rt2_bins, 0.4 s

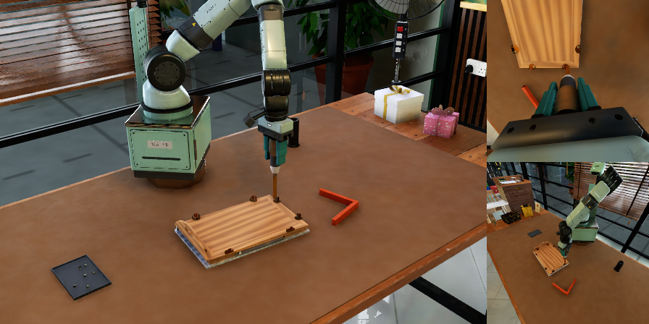R 345 -164 166, -1 0 -100, -76 65 0, 37. Camera 485 -1601 875, -14 88 -45, 99 15 -2

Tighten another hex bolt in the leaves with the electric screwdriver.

0 128 128 126 128 128 128 255
